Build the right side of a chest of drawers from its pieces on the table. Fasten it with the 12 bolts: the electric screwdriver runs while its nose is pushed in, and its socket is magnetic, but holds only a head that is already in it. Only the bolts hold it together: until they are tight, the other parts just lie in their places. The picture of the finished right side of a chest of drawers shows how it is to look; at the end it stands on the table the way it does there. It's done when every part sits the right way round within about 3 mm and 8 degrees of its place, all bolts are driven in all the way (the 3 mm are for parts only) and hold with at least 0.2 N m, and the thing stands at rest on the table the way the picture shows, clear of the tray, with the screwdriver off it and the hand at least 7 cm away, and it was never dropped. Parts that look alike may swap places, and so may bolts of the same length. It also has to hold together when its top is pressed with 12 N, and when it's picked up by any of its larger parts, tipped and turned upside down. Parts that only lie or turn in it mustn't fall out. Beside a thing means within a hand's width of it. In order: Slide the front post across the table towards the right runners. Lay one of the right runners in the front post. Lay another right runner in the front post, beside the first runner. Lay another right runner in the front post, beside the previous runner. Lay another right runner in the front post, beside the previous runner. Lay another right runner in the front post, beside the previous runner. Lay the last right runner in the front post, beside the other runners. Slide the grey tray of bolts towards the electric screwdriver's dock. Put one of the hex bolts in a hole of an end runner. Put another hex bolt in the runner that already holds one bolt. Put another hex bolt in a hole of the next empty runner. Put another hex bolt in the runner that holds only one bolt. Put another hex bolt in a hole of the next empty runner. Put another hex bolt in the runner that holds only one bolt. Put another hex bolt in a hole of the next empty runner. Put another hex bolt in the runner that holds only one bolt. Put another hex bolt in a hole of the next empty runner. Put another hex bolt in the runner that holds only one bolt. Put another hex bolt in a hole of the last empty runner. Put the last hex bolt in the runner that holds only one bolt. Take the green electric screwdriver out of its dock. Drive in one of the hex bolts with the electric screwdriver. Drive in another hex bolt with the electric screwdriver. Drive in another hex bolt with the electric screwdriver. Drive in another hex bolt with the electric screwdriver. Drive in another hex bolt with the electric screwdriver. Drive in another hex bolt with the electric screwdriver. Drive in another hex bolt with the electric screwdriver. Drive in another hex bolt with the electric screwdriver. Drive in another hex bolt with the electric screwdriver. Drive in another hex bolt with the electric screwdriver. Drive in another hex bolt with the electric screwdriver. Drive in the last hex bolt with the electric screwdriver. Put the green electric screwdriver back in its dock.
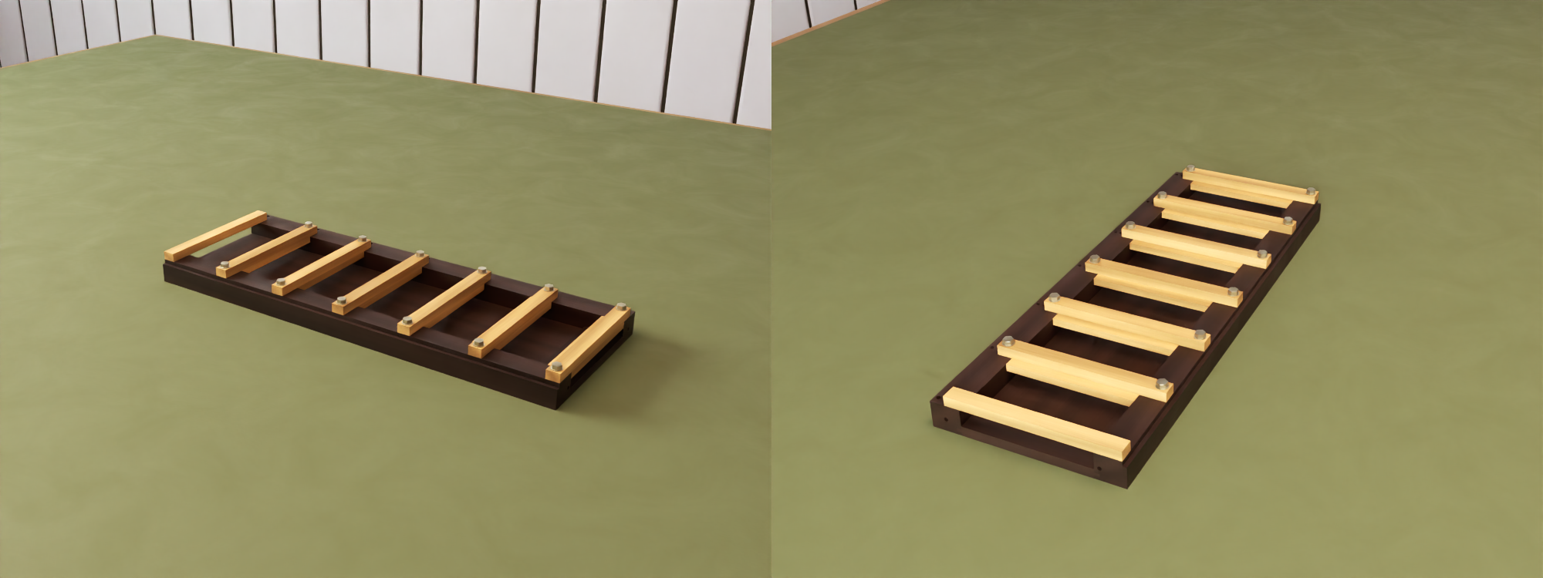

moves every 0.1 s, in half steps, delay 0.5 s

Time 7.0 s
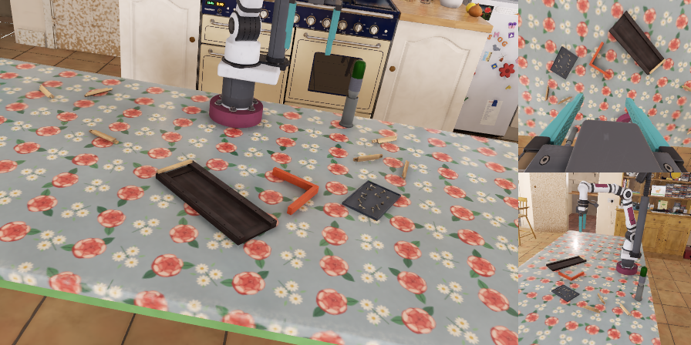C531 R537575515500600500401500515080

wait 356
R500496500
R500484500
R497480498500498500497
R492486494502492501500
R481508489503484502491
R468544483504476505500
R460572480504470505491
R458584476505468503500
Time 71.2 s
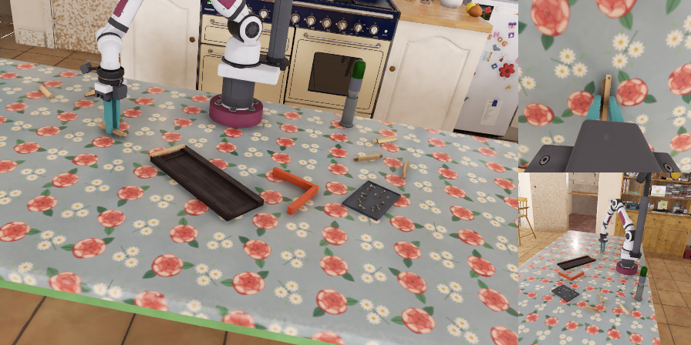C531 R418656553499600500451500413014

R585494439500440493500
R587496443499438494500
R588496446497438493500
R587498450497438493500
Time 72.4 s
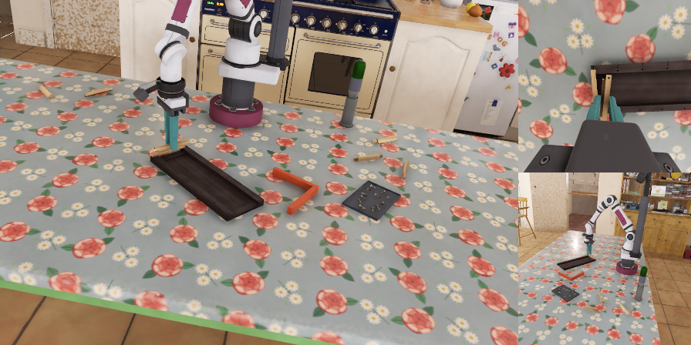C531 R466650522502600504562501422014

hold
hold
hold
hold
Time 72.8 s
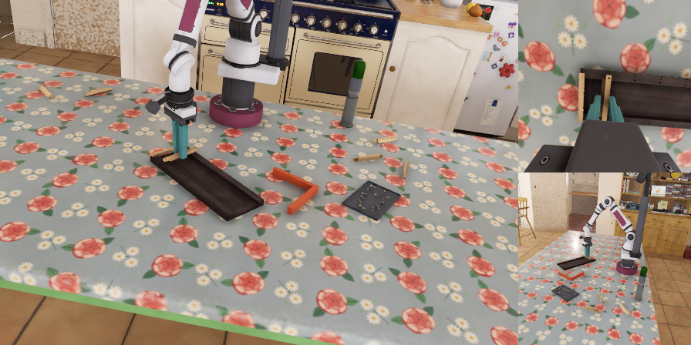C531 R469654521504600503567500426014

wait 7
R500502500
R499504497
R499508497
R499508497
R498506499
R497502498
hold
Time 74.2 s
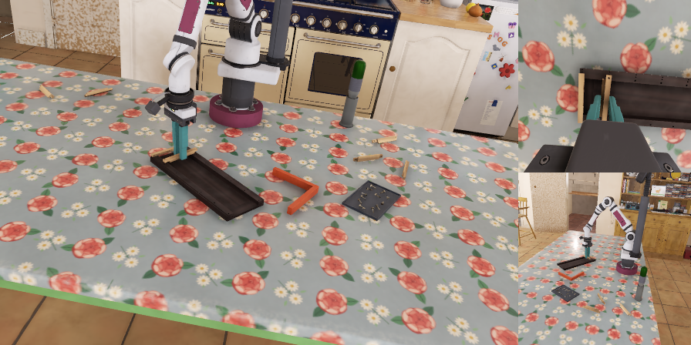C531 R469655521504600503567500426014

R498502499499500502500
R498504499497500505500
R498504499495500504500
R499504497495500504500
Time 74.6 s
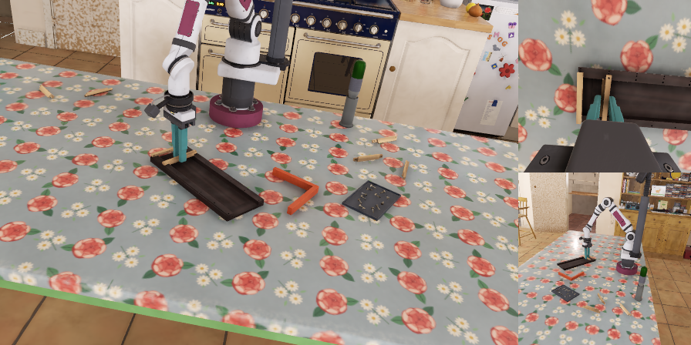C531 R469656520504600503567500426014

R498504499
R500504500
hold
R500504500
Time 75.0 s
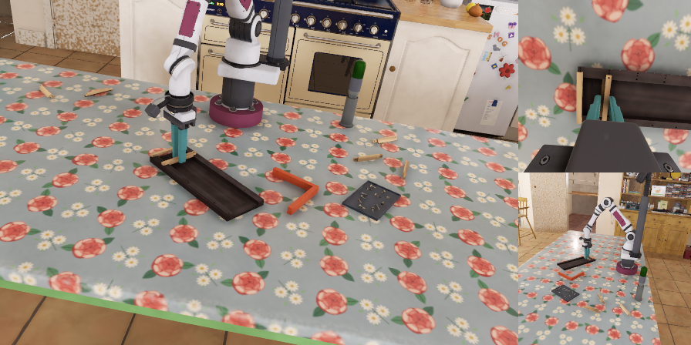C531 R468657520501600501567500426014

hold
hold
hold
hold
hold
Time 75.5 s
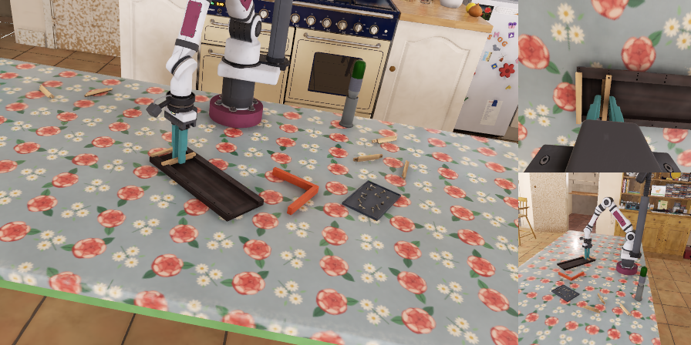C531 R468657520500600500567500426014

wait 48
R500504500500500500514
R500504500500500500510
hold
hold
hold
hold
R500498500
R500488500
R501478498
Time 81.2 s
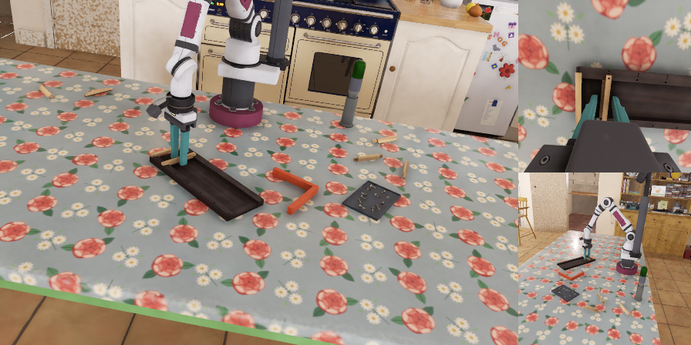C531 R468658520500600500567500426024

R512470493499502502500
R527468485499502502504
R551478474500504500500
R573490467499506502500
R586498466499506502500
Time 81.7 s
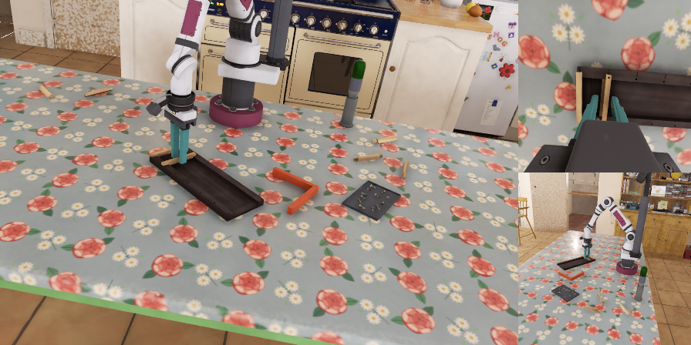C531 R468655520500600500567500426024

R593500466497506501500
R595502470497506501500
R595502475498506499500
R596502480497506498503
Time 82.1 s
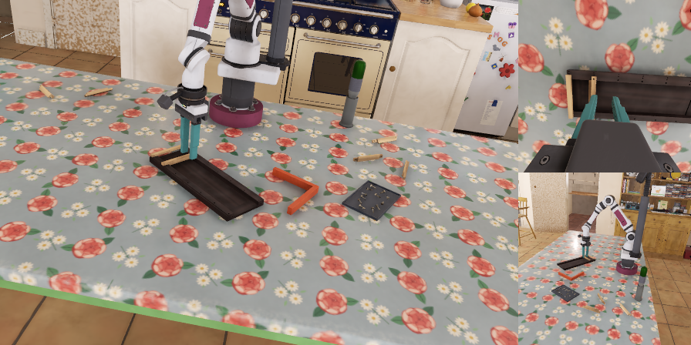C531 R479650514498600499565500424028

R598500487496506499500
R600500495497506498500
R601500501495506497500
R599500507495508497500
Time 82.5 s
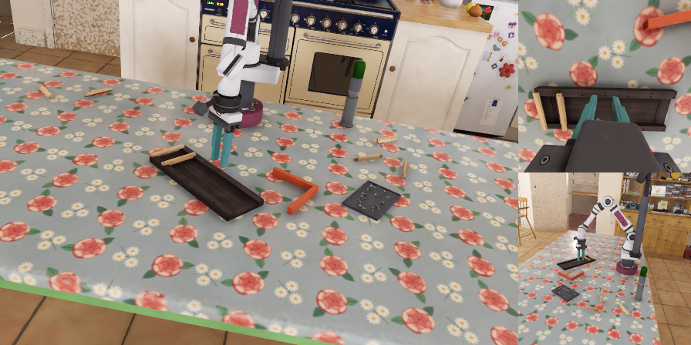C531 R500650508496600498561501421028

R599500511498508496500
R598500513498506496500
R597502517498504496503
R594504525496506495500
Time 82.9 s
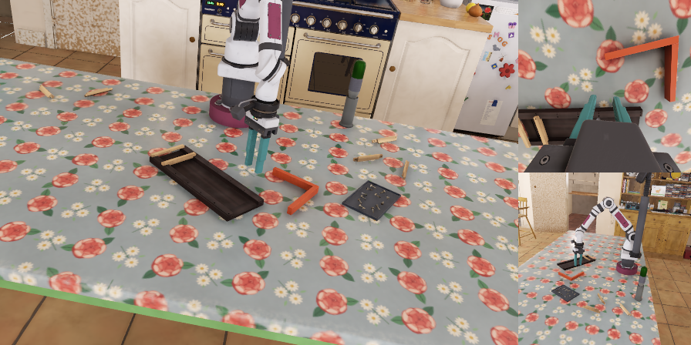C531 R521650506495600495558498418031

R595504531496506495496
R592502536498506496500
R590502542498506496500
R588500545499506494500
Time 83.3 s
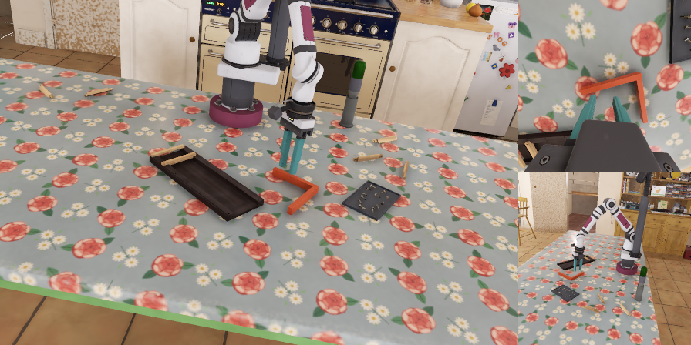C531 R543650509496600493554496416034

R587500550499506494500
R583500552499506494500
R578500556497506493500
R575502563499506494500
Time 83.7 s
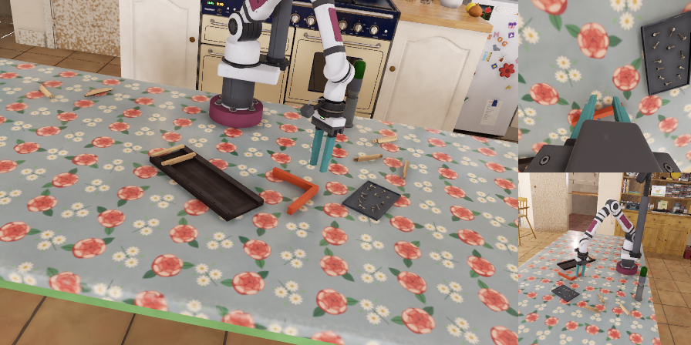C531 R563650517497599490549492413030

R573502567500504493500
R569502569500504493500
R564502570500506493500
R553508565
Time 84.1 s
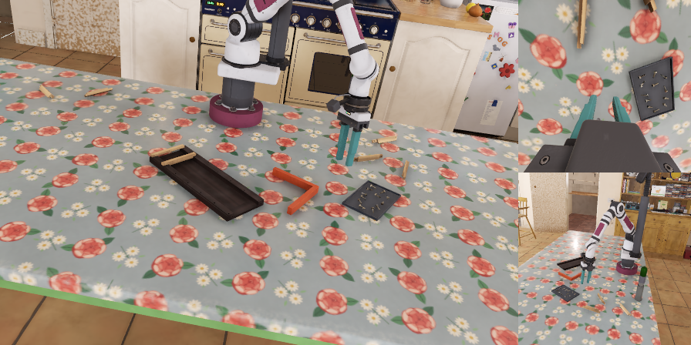C531 R581650529500599487545489411030

R541514554501504496500
R525518531
R511516512
R502510504
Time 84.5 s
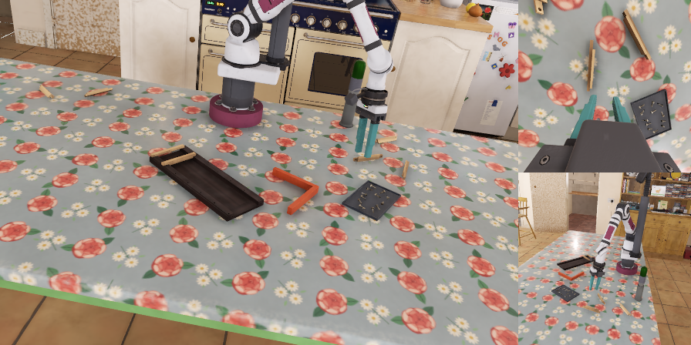C531 R596650543503599486541486410030

hold
R500500500
hold
hold
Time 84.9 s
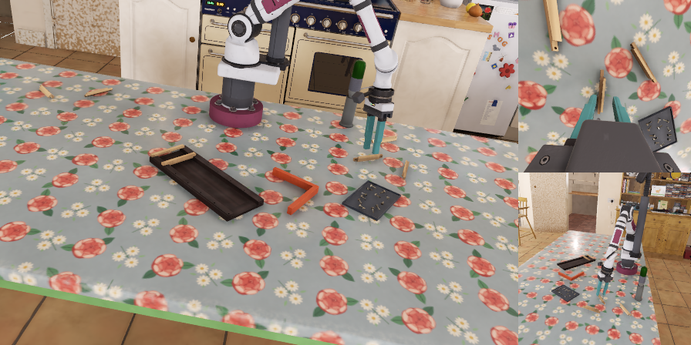C531 R602653551504599486539485409030

hold
hold
hold
hold
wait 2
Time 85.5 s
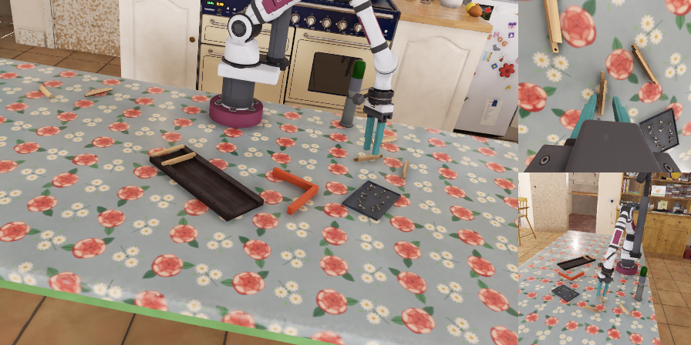C531 R602654551505599486539486409030

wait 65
R500502500
R498510499
R498520496
R501520496
R503514495501498498500
R503508492
R503502488500500500500
R506496487
R505492489
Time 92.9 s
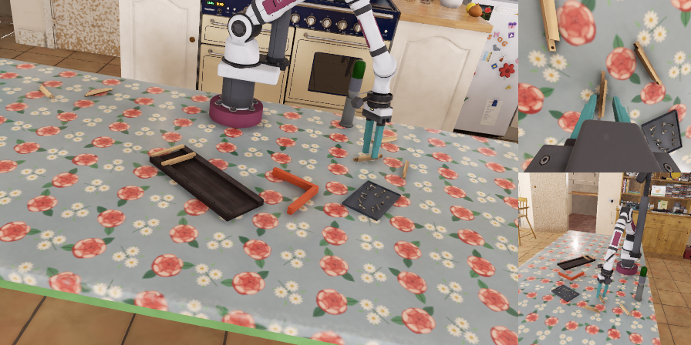C531 R602657551504599486539486409030

R505494489
R506494487
R506496487
R505496489
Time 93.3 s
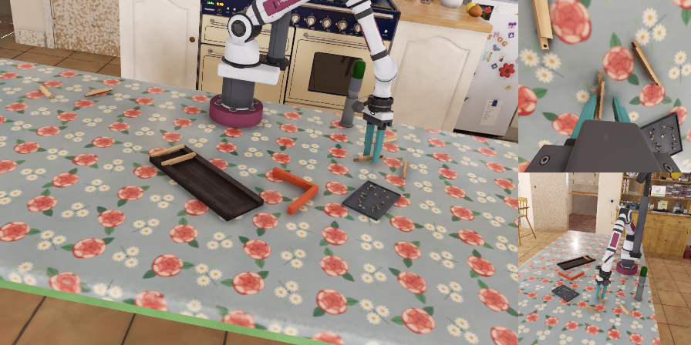C531 R603658548505599487539486409030

R502494494503500502500
R499492502508500503500
R495494511515500506500
R493496514519500508500
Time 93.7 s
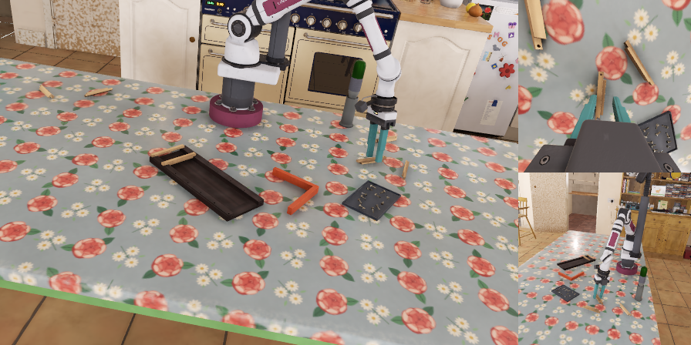C531 R604656546505599487539486409030

R495498511513500506500
R498498506506500502500
hold
hold
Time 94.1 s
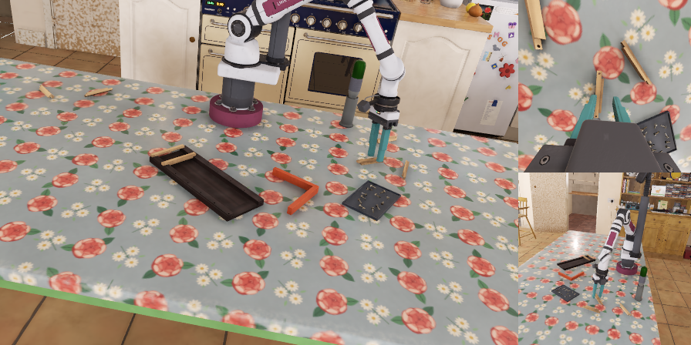C531 R604655546502600493539493408030

hold
hold
hold
hold
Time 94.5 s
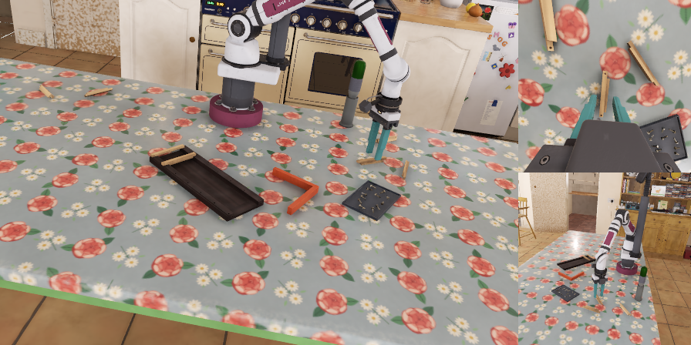C531 R603655548500600499540500408030

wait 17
R500504500500500500497
R500510500500500500507
R500516500
R500522500
R500520500
R500512500
R500508500500500500503
hold
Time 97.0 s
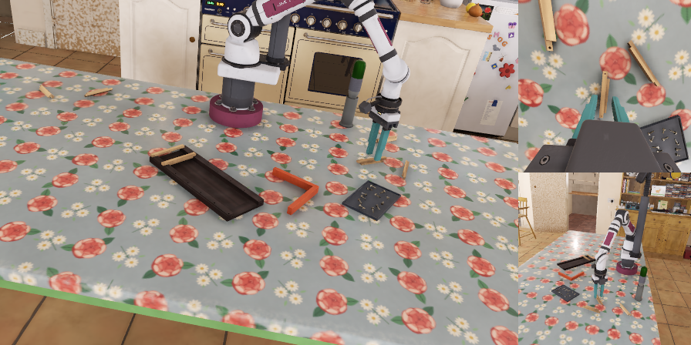C531 R603656548500600499540500408027

R500500500500500500496
hold
R500500500500500500496
hold
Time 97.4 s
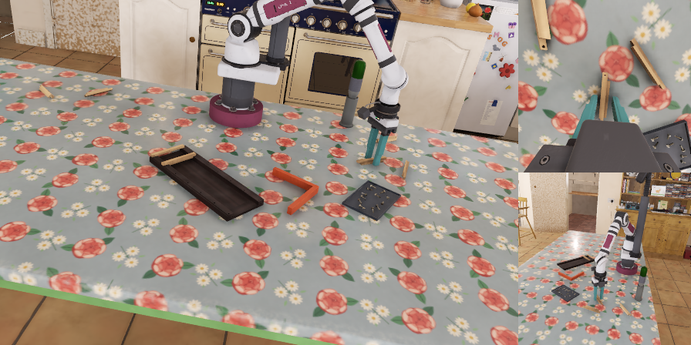C531 R603660548500600500540500408030

R500500500500500500496
hold
R500500500500500500496
hold
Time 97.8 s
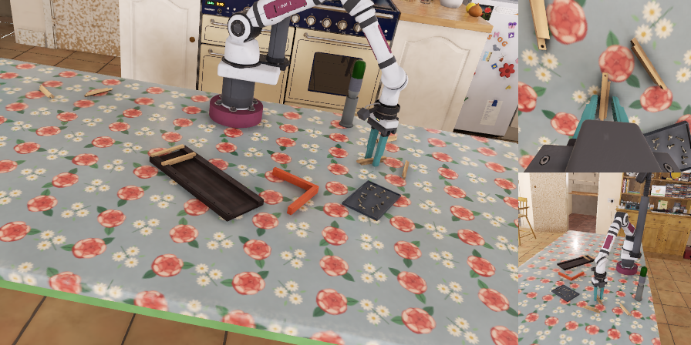C531 R603660548499600500539500408022

R500500500500500500496
hold
R500500500500500500496
hold
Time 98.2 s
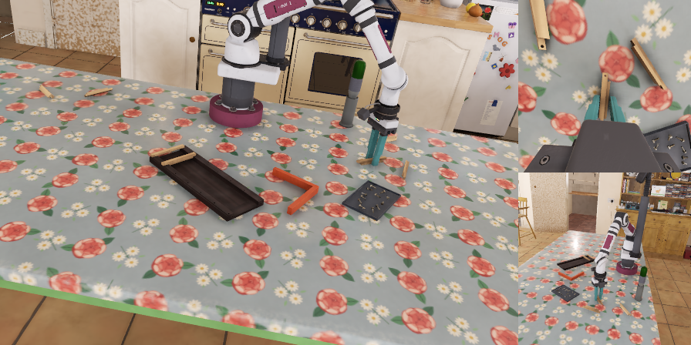C531 R603660548499600500539500408015

R500500500500500500505
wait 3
R500494500
R499486502
R495474497500502500500
R488464489500508500500
R476468474499520502500
R457484456501534503500
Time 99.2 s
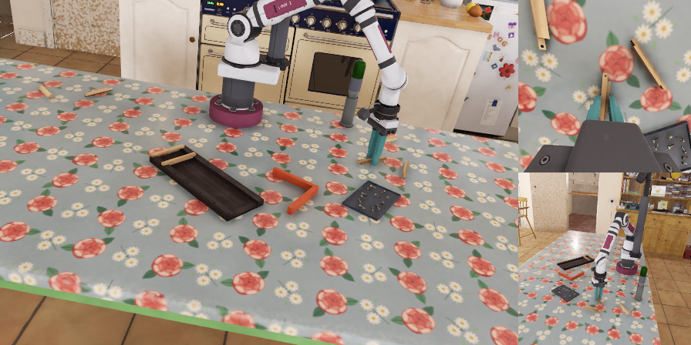C531 R603660548499600500539500408014

R442494443501544503500
R435496439499548502500
R428498439499552502500
R422498440499552504500
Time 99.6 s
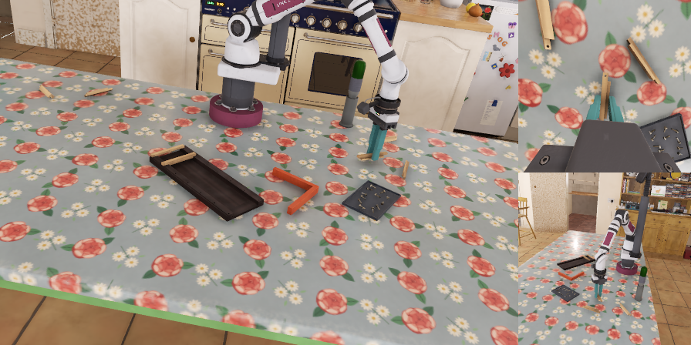C531 R601654546500600499535499406014

R418496442499552504500
R417496448498554503500
R416498453498554503500
R415498454498554503500
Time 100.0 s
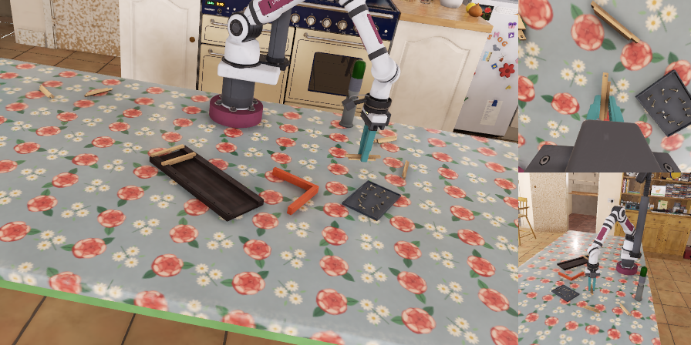C531 R588652533499600500502500400014

R413498458498554503500
R411500464499554502500
R409498467499554502500
R407496470498556503500
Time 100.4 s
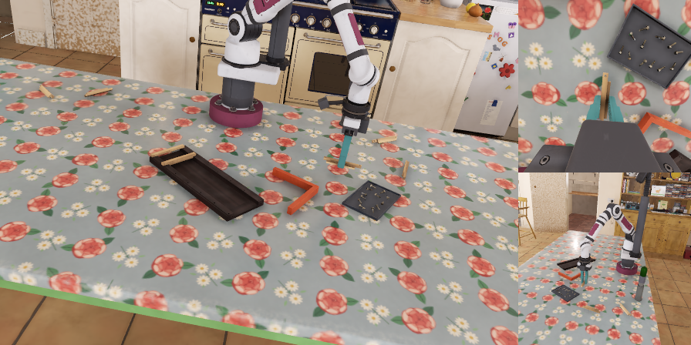C531 R570651521498600501462500407014

R406496475498556503500
R406498478498556503500
R409500481498556503500
R408498486499556502500
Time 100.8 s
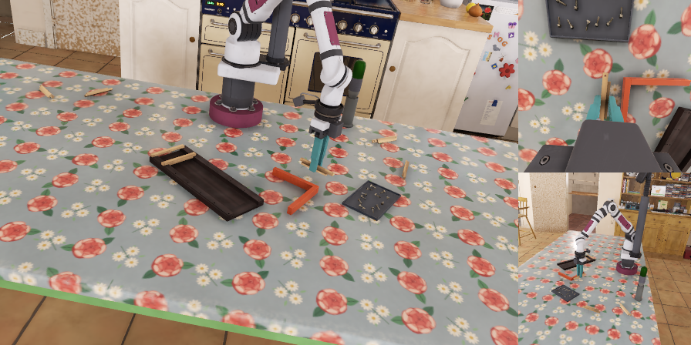C531 R551651513499600501428500430014

R406496489499558502500
R405496494498558503500
R405496498498558503500
R406496504498558503500
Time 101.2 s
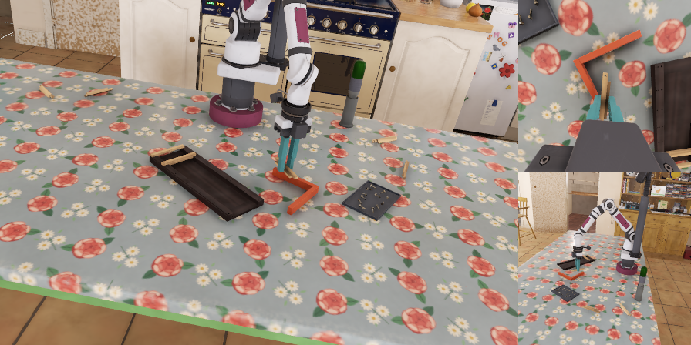C531 R530650507499600500406499467014

R407498509498560503500
R407498512498560503500
R409498513496556502500
R416500518496554502500
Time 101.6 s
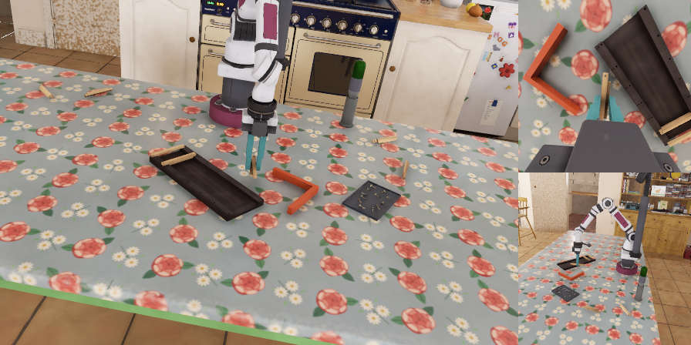C531 R510649505499600500400499510014

R433508517499544502500
R459520511501526503500
R479526505501512503500
R492522502
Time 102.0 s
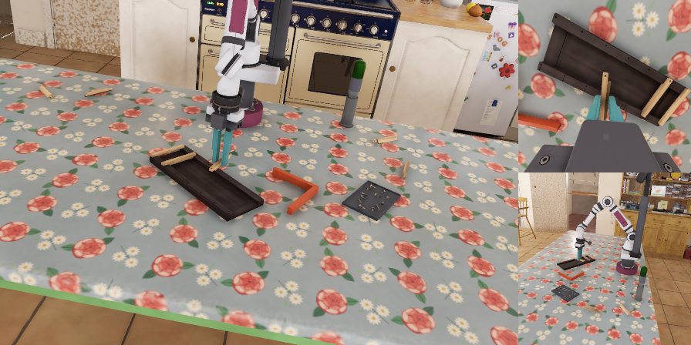C531 R489649508498600498415499552014

R498514499
hold
R500502500
hold
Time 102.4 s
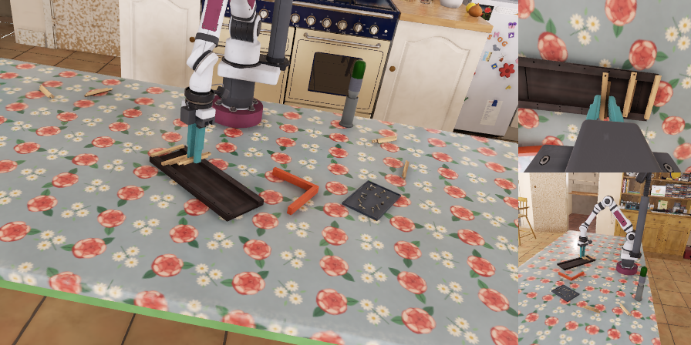C531 R477652511497600498432500573014

hold
hold
hold
hold
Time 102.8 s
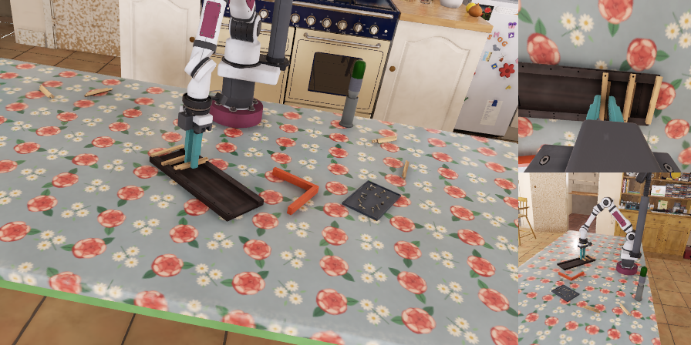C531 R476654511497600498432499574014

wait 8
R498502499
R497506498499500502500
R497508498
R498506499
R500504500
R503502502
hold
R503502502502500497500
